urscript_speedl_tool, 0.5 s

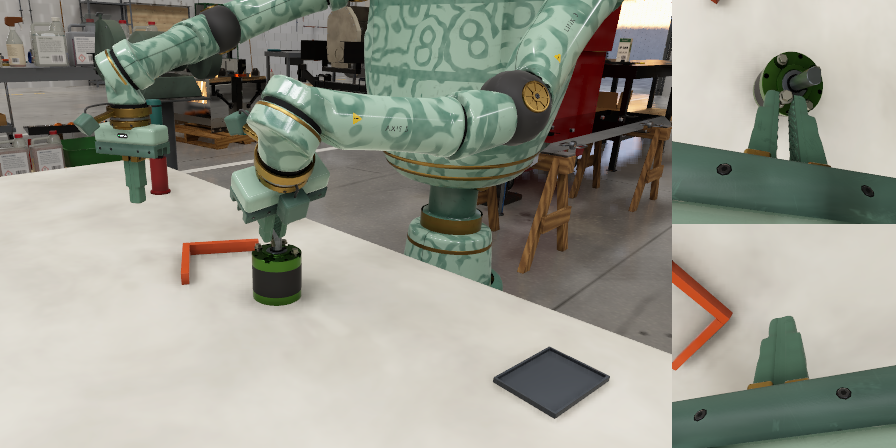R -334 265 888, 0 100 0, -96 0 26, 0. L -79 248 687, -17 81 57, 84 -19 51, 11. Base. Camera 367, 1 33 94, 100 -3 0

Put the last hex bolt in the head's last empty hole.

speedl(in_tool([0.000, 0.000, 0.000, 0.00, 0.00, 0.00]), a=5) # right
rq_move(255) # right
speedl(in_tool([0.004, -0.006, 0.025, -0.01, 0.00, 0.00]), a=5) # left
rq_move(255) # left
set_base([0.000, 0.000, 0.000])
